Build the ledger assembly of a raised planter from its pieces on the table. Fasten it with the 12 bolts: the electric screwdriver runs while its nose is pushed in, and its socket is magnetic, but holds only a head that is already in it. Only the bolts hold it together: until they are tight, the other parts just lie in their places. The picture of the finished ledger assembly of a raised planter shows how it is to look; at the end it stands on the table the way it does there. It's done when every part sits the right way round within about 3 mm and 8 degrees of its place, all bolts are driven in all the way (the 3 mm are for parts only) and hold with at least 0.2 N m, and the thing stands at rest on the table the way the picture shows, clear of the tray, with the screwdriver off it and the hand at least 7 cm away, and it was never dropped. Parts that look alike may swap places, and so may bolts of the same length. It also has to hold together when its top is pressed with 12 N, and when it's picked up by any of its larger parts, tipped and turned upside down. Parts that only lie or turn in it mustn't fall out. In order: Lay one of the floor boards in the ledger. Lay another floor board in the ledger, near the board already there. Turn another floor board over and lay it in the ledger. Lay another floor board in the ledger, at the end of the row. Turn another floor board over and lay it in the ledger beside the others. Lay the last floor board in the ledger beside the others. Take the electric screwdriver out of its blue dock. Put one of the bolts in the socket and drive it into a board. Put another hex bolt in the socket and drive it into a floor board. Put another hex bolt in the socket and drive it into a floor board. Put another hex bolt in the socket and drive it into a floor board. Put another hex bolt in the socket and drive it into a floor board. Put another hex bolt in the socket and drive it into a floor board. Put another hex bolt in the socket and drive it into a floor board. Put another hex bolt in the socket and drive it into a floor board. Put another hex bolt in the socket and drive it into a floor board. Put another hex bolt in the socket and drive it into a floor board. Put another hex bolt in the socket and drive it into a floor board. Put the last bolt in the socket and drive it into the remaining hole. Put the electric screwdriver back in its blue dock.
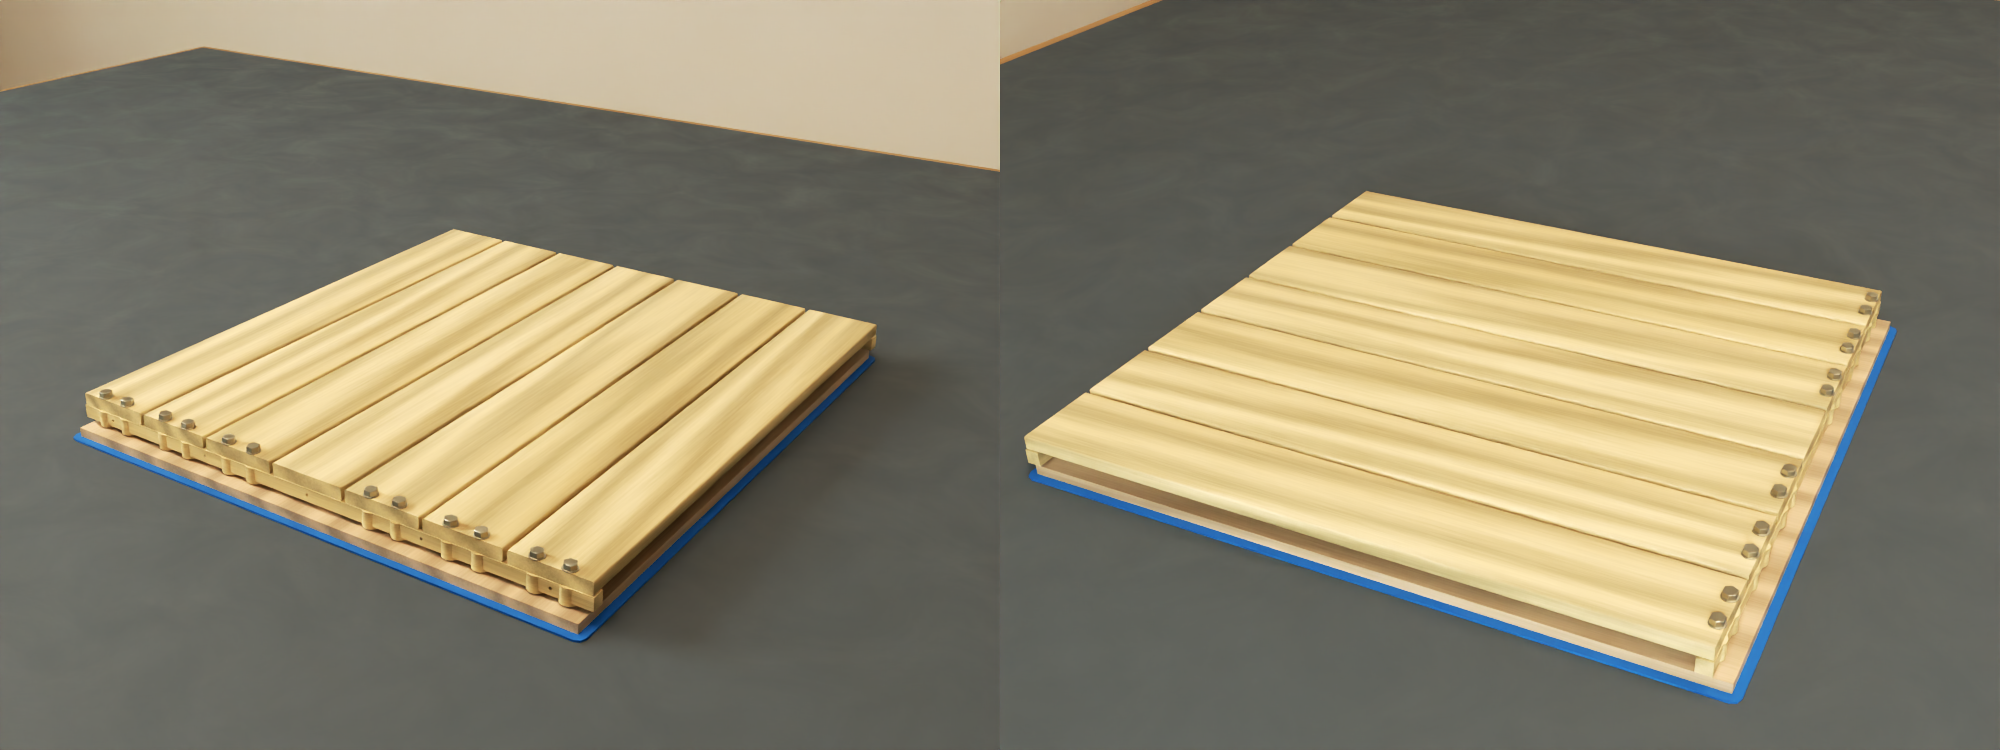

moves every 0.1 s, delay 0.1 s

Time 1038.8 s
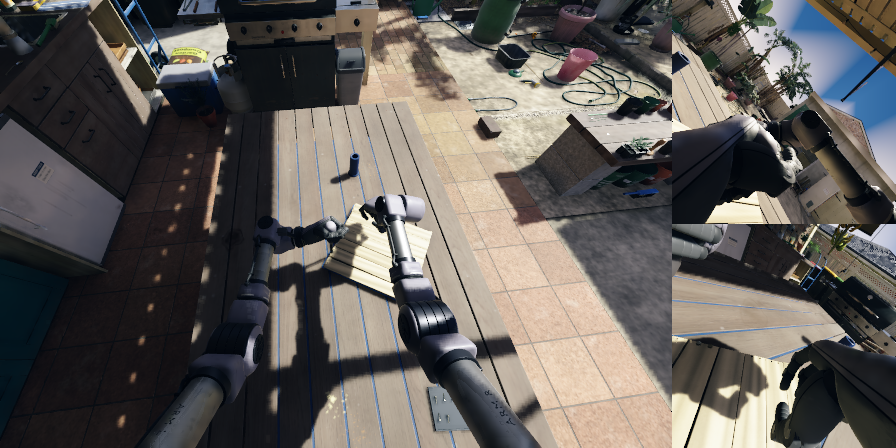C560 R530691362499600500440500580006t516532609i522561610m505544574r489540566l473537559e542629265 L507656327583489445445507417000t536439604i521464571m505465570r490469564l474468558e447638256 E500560

Li500492485m501491488r500487491l499491490
R500500500 L500503498i500492486m501491488r500487491l499491490
Li500492486m501491488r500487491l499491490
Li500492485m501491488r500487491l499491490
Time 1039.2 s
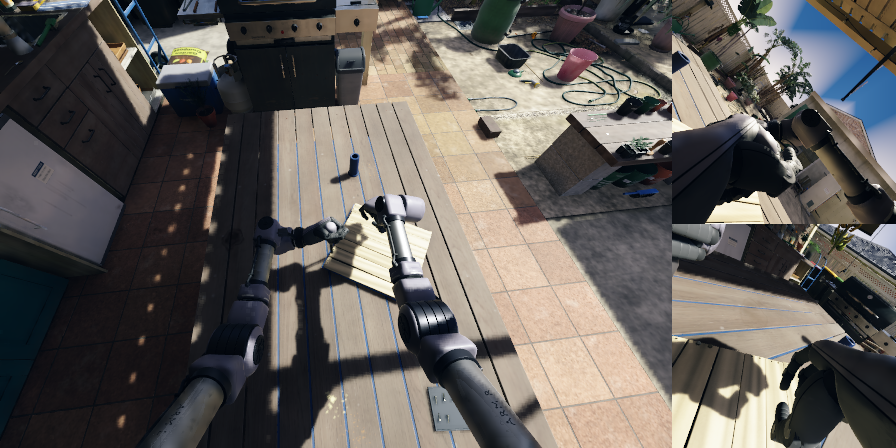C560 R530691362499600500440500580006t516532609i522561610m505543574r489540566l473537559e542629265 L507656326583490445445508417000t536439604i521464571m505465570r489469564l474468558e448638256 E500560

L500503499i500492485m501491488r500487491l499491490
Li500492485m501491488r500487491l499491490
Li500492486m501491488r500487491l499491490
L499503499i500492486m501491488r500487491l499491490
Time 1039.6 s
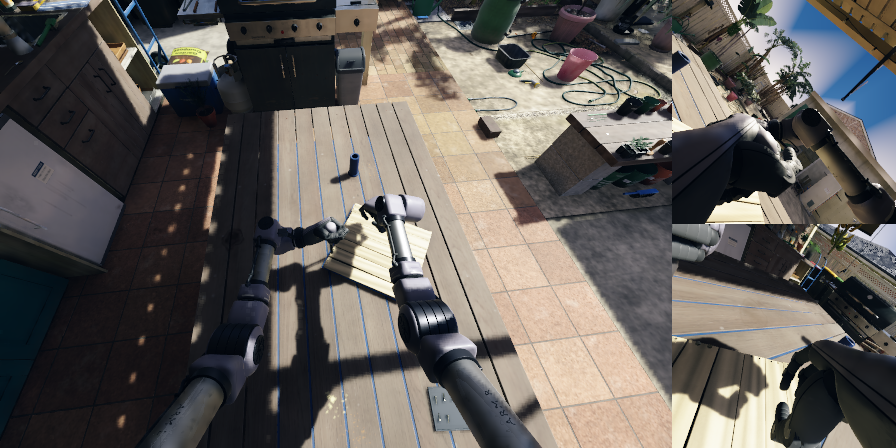C560 R530691362499600500440500580006t516532609i522561610m505544574r489540566l473537559e542629265 L507657326583490445445507417000t536439604i521464571m505465570r490469564l474468558e448638256 E500560

Li500492485m501491488r500487491l499491490
Li500492485m501492488r500487490l499491490
Li500492485m501492488r500487490l499491491
Li500492486m501491488r500487491l499491491
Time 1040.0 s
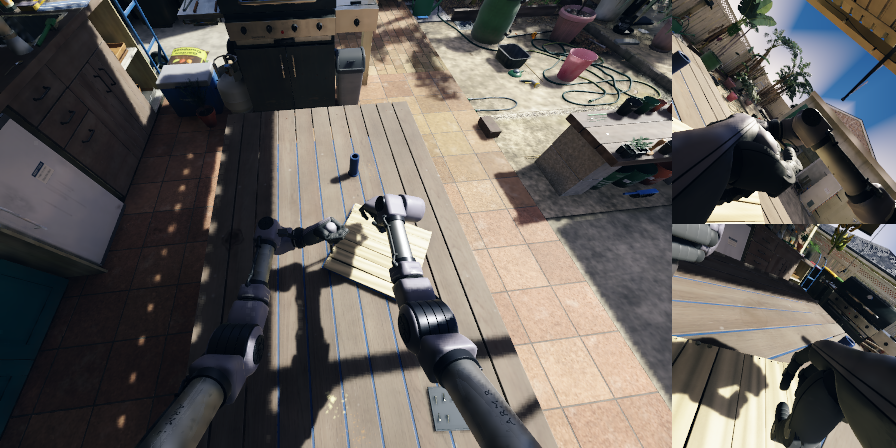C560 R530691362499600500440500580006t516532609i522561610m505544574r489540566l473537559e542629265 L507657326583490445445508417000t536439604i521464571m505465570r490469564l474468558e448638256 E500560

Li500492486m501491488r500487491l499491491
Li500492486m501491488r500487491l499491490
Li500492485m501491488r500487491l499491490
L500503499i500492485m501491488r500487491l499491490
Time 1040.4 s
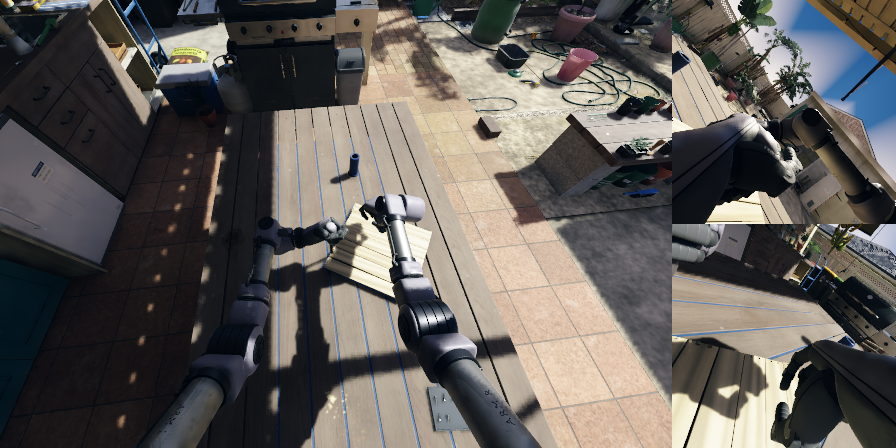C560 R530691362499600500440500580006t516532609i522561610m505544574r489540566l473537559e542629265 L507657326583490445445508417000t536439604i521464571m505465570r489469564l474468558e448638256 E500560

Li500492485m501491488r500487491l499491490
Li500492485m501491488r500487491l499491490
Li500492486m501491488r500487491l499491490
L499503499i500492486m501491488r500487491l499491491
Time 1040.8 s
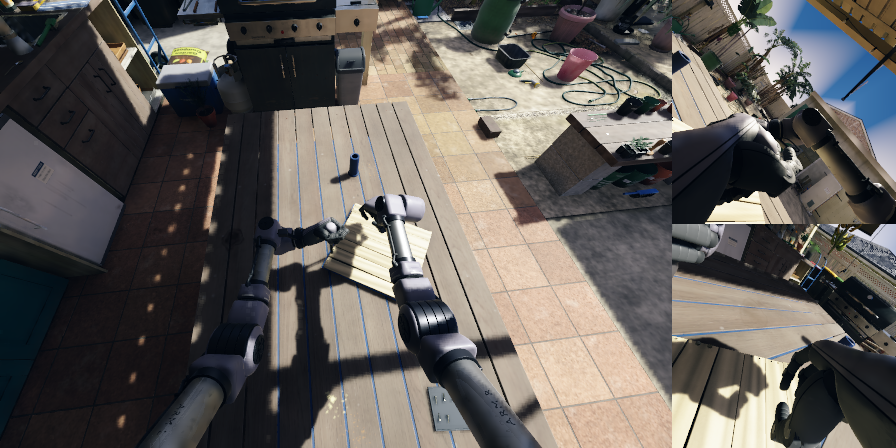C560 R530691362499600500440500580006t516532609i522561610m505543574r489540566l473537559e542629265 L507657326583490445445507416000t536439604i521464571m505465570r489469564l474468558e448638256 E500560

Li500492485m501491488r500487491l499491491
Li500492485m501491488r500487490l499491490
Li500492485m501491488r500487490l499491490
Li500492486m501491488r500487491l499491490
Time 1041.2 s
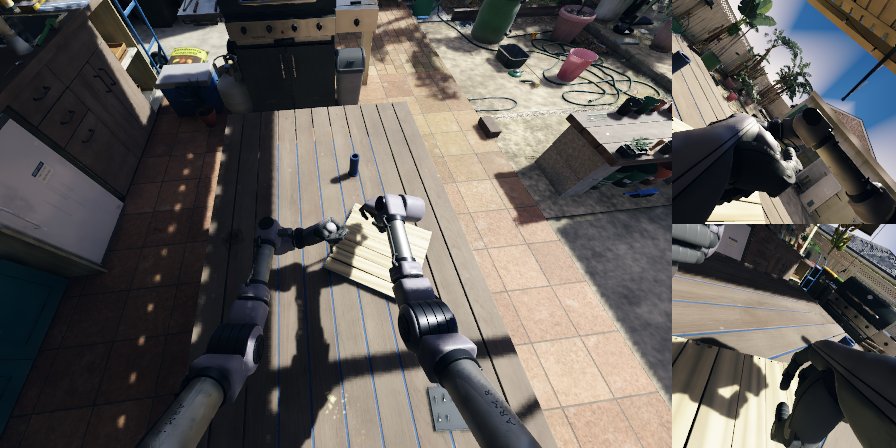C560 R530691362499600500440500580006t516532609i522561610m505544574r489540566l473537559e542629265 L507657326583490445445508417000t536439604i521464571m505465570r490469564l474468558e448638256 E500560

Li500492486m501491488r500487491l499491490
Li500492486m501491488r500487491l499491491
L499503499i500492485m501491488r500487491l499491491
Li500492485m501491488r500487491l499491490
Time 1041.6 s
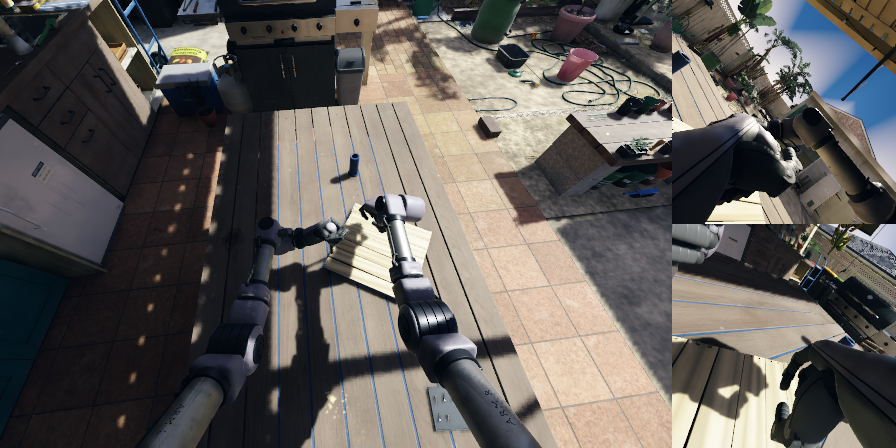C560 R530691362499600500440500580006t516532609i522561610m505543574r489540566l473537559e542629265 L507657326583490445445508417000t536439604i521464571m505465570r490469564l474468558e448638256 E500560

Li500492485m501491488r500487491l499491490
L500503499i500492485m501491488r500487491l499491490
Li500492486m501491488r500487491l499491490
Li500492486m501491488r500487491l499491490
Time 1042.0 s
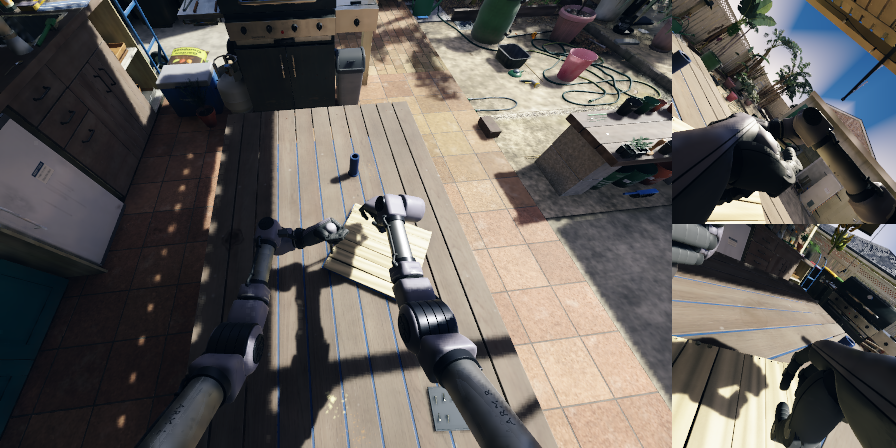C560 R530691362499600500440500580006t516532609i522561610m505543574r489540566l473537559e542629265 L507658326583490445445508417000t536439604i521464571m505465570r489469564l474468558e447638257 E500560

Li500492485m501491488r500487491l499491490
Li500492485m501491488r500487490l499491490
Li500492485m501491488r500487490l499491490
Li500492486m501491488r500487491l499491491
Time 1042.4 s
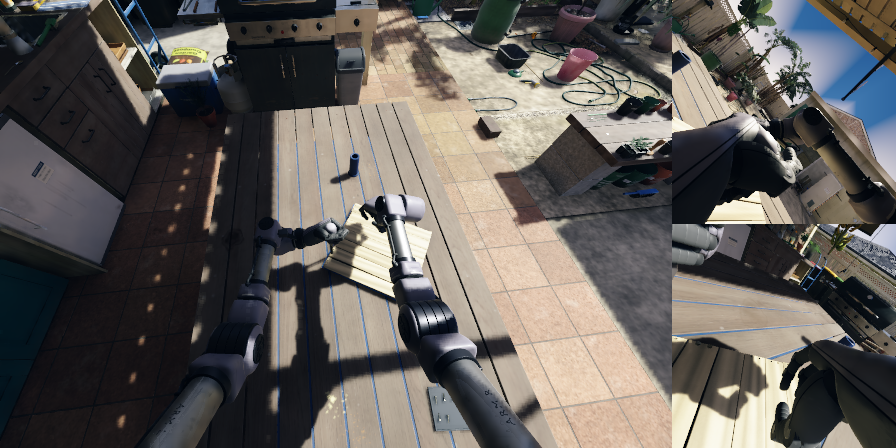C560 R530691362499600500440500580006t516532609i522561610m505543574r489540566l473537559e542629265 L507658326583490445445508417000t536439604i521464571m505465570r490469564l474468558e448638257 E500560

L499503499i500492486m501491488r500487491l499491491
Li500492485m501492488r500487490l499491490
Li500492485m501492488r500487490l499491490
Li500492485m501492488r500487490l499491490
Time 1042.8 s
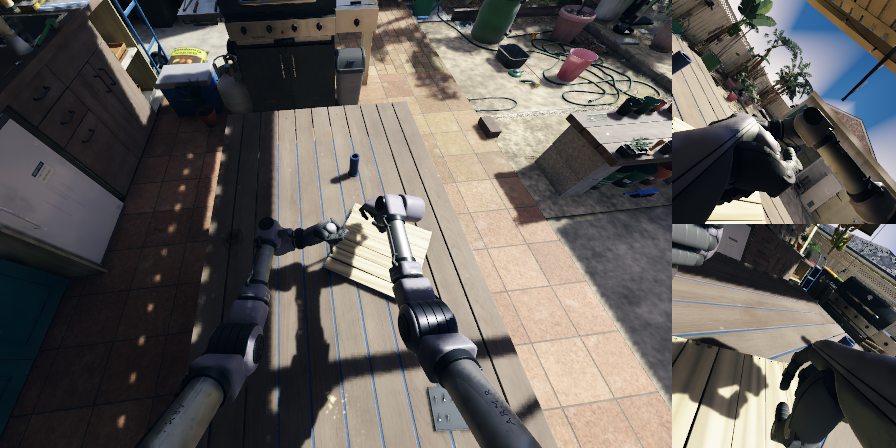C560 R530691362499600500440500580006t516532609i522561610m505543574r489540566l473537559e542629265 L507658326583490445446508416000t536439604i521464571m505465570r489469564l474468558e447638256 E500560

Li500492485m501492488r500487491l499491490
Li500492485m501492488r500487491l499491490
Li500492485m501492488r500487491l499491490
Li500492485m501492488r500487491l499491490
Li500492485m501492488r500487491l499491490
Li500492485m501492488r500487491l499491490
Li500492485m501492488r500487490l499491490
Li500492485m501492488r500487490l499491490
Li500492485m501492488r500487491l499491490
Li500492485m501492488r500487491l499491490
Li500492485m501492488r500487491l499491490
Li500492485m501492488r500487491l499491490
Li500492485m501492488r500487491l499491490
Li500492485m501492488r500487491l499491490
Li500492485m501492488r500487491l499491490
Li500492485m501492488r500487491l499491490
Li500492485m501492488r500487491l499491490
Li500492485m501492488r500487491l499491490
Li500492485m501492488r500487490l499491490
Li500492485m501492488r500487490l499491490
Li500492485m501491488r500487491l499491490
Li500492485m501491488r500487491l499491490
Li500492485m501491488r500487491l499491490
Li500492485m501492488r500487491l499491490
Li500492485m501492488r500487491l499491490
Li500492485m501492488r500487491l499491490
Li500492485m501491488r500487491l499491490
Li500492485m501491488r500487491l499491490
Li500492485m501492488r500487491l499491490
Li500492485m501492488r500487491l499491490
Li500492485m501492488r500487491l499491490
R500498499 L500502500i500492485m501491488r500487490l499491490
R502487496500502500500 L499498501i500492485m501491488r500487490l499491490
R506476491499504500500 L499492501i500492485m501492488r500487491l499491490
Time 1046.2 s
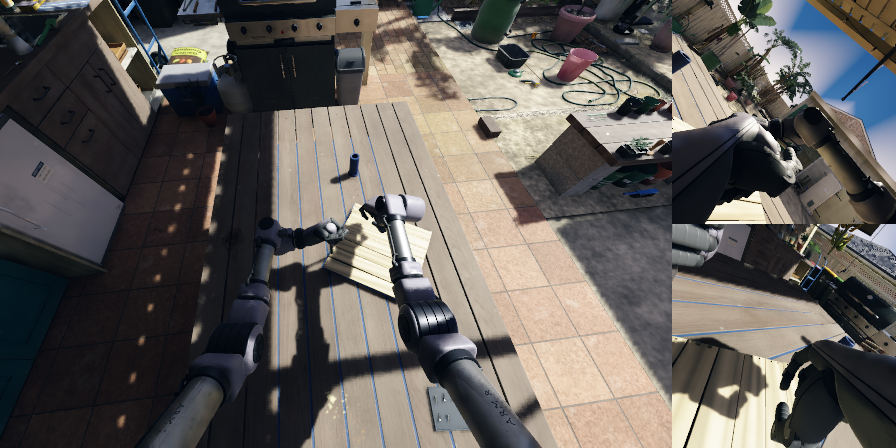C560 R530691362499600500440500580006t516532609i522561610m505543574r489540566l473537559e542629265 L507658326583490445445508417000t536439604i521464571m505465570r490469564l474468558e448638257 E500560

R516478480498509501500 L498484501i500492485m501492488r500487491l499491490
R524486469497514501500 L496475502i500492485m501491488r500487491l499491491
R529494463496517501500 L487473498500497500500i500492485m501491488r500487491l499491491
R529498462496518500500 L477472494500494500500i500492485m501491488r500487491l499491491
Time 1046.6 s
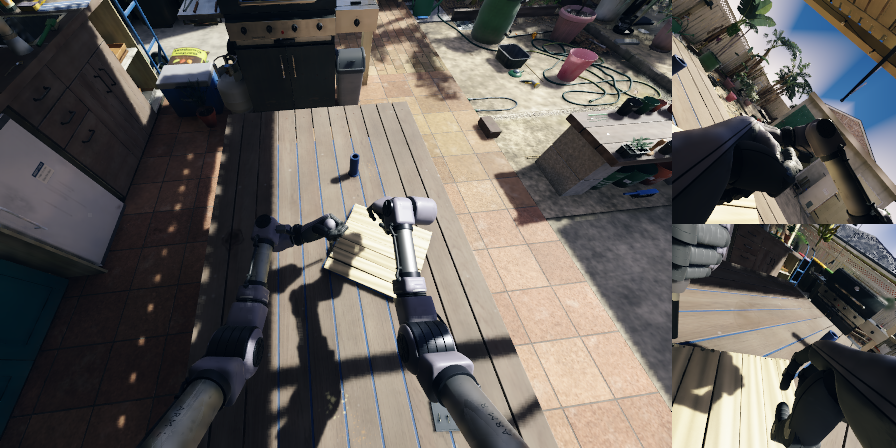C560 R536682354498600498451501587006t516532609i522561610m505544574r489540566l473538559e542638255 L506651327583489445445508417000t536439604i521464571m505465570r490469564l474468558e447639255 E500560

R528500463497517500500 L469473492500493499500i500492486m501492488r500487491l499491490
R528500463497517500500 L465473492500492499500i500492486m501492488r500487491l499491490
R528500462497518500500 L465473493500491499500i500492486m501491488r500487491l499491490
R527500460497518500500 L466474494500492499500i500492486m501491488r500487491l499491490
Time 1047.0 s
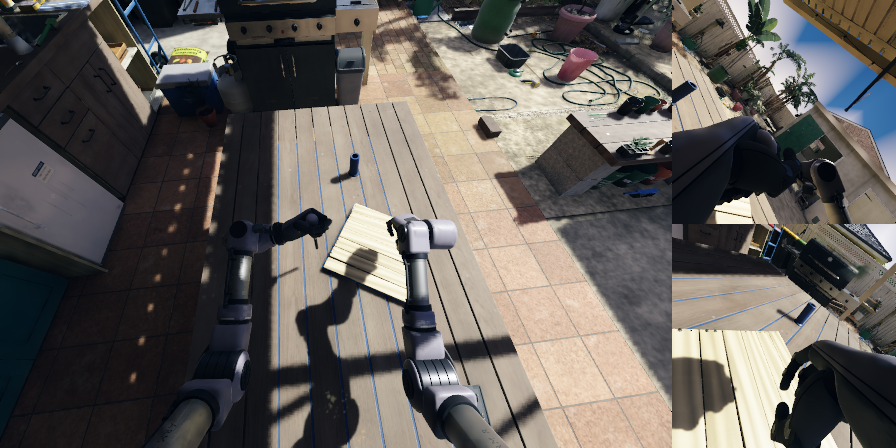C560 R552677334496600494480505598006t516532609i522561610m505544574r489540566l473538559e547646234 L493634324589489455456507411000t536439604i521464571m505465570r489469564l474468558e436644241 E500560

R526499459497517499500 L470477496500493499500i500492486m501491488r500487491l499491491
R526499460497517498500 L476482497500494499500i500492486m501492488r500487491l499491491
R525499459498518498500 L487490498i500492486m501492488r500487491l499491491
R524499457498518499500 L496497499i500492486m501492488r500487491l499491490
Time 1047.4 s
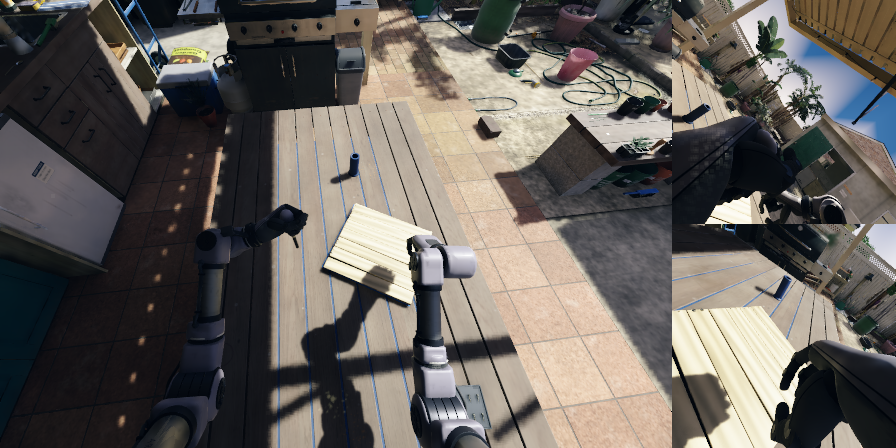C560 R562677318495600492503508600006t516532609i522561610m505544574r489540566l473538559e550650222 L482626322592488464464508407000t536439604i521464571m505465570r489469564l474468558e427645236 E500560

R524499456498518498500 Li500492486m501491488r500487491l499491490
R523500458499517498500 Li500492486m501491488r500487491l499491490
R522501457500517498500 Li500492486m501491488r500487491l499491490
R522501455500517498500 Li500492486m501491488r500487491l499491491
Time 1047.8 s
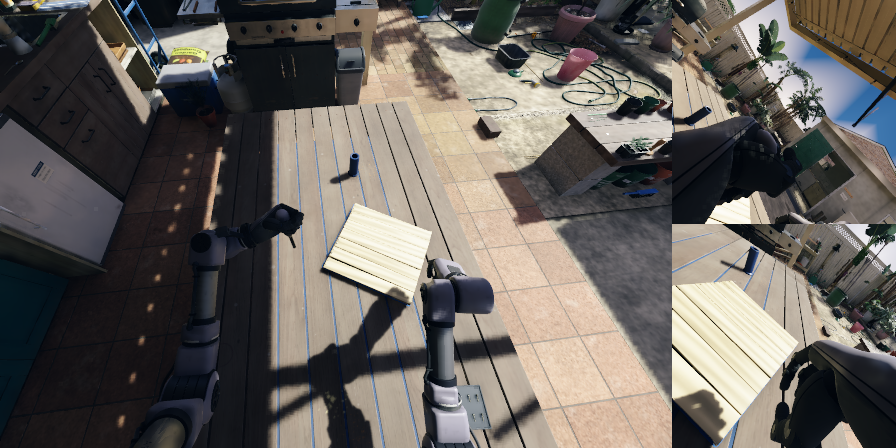C560 R570680300495600492529509595006t516532609i522561610m505544574r489540566l473538559e553656206 L479629322593488465466508406000t536439604i521464571m505465570r489469564l474468558e425649235 E500560

R520501454501517498500 Li500492486m501491488r500487491l499491491
R519501454501517497500 Li500492486m501491488r500487491l499491491
R518501454501517498500 Li500492486m501491488r500487491l499491490
R517500455502516498500 Li500492486m501491488r500487491l499491490
